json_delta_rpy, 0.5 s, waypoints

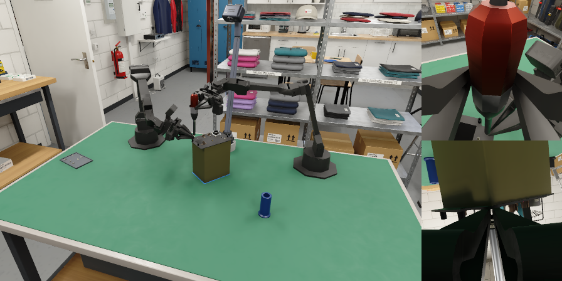R 291 -93 957, -10 95 -30, -99 -9 7, 2. L 290 -79 1098, 82 -48 -31, -50 -87 2, 33. Camera 1341 318 1507, -85 -26 -45, -29 96 0

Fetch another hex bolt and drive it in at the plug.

{"right": {"position": {"x": 0.0, "y": -0.2, "z": 0.0}, "grip": 0.00}, "left": {"position": {"x": -2.0, "y": 2.1, "z": -1.6}, "rotation": {"roll": -1.0, "pitch": -0.9, "yaw": 0.0}, "grip": 0.34}}
